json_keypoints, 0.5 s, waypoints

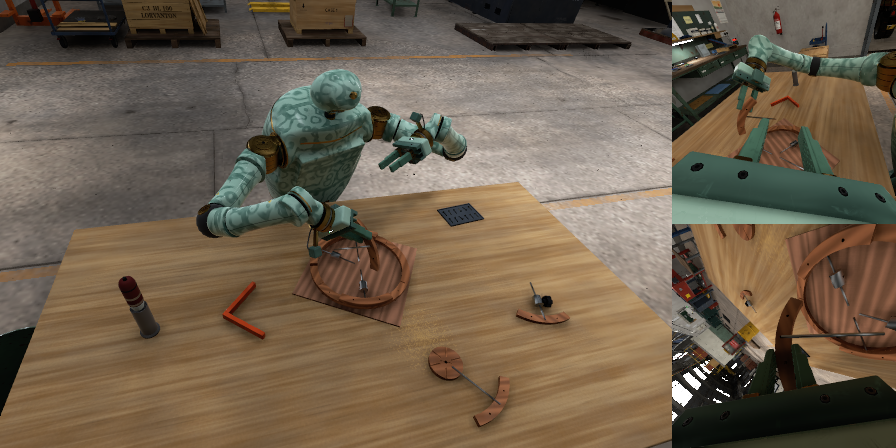R 622 -193 983, 31 75 -58, -61 -30 -73, 22. L 486 -4 1062, 5 -95 -32, -92 9 -39, 42. Base. Camera 1116 -678 1631, -59 46 -66, 58 82 6
{"right": {"points": [584.4, -283.9, 1052.6, 634.7, -187.0, 998.6, 608.9, -199.8, 967.9]}, "left": {"points": [480.5, 109.8, 1100.7, 457.9, -1.0, 1049.9, 514.6, -6.2, 1073.8]}, "base": [0.0, 0.0, 0.000]}

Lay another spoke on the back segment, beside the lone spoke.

{"right": {"points": [529.6, -236.8, 1099.1, 552.7, -131.6, 1045.2, 533.6, -132.8, 1038.5]}, "left": {"points": [490.6, 96.9, 1105.7, 465.3, -15.5, 1060.2, 526.9, -11.7, 1058.3]}, "base": [0.1, 0.4, 0.001]}
